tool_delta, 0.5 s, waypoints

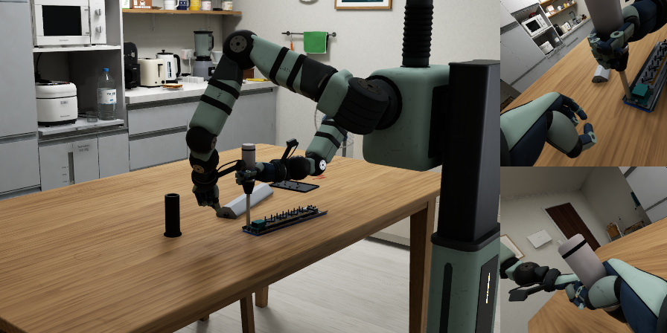R -16 398 1618, -36 3 -93, -93 -2 36, 0, tips 13 40 100, 18 43 103, 4 30 98, -9 37 99. L -85 485 1585, 28 95 13, 42 0 -91, 2, tips 15 -28 91, 16 -50 92, 6 -36 62, -9 -34 55. Base. Camera 1326, 0 23 97, 100 -1 0

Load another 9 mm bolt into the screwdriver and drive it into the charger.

R496499500500501500500t509523486i498477485m500499499r500498499 L500500500t500500500i500500500m499500500r500500499 B500500500
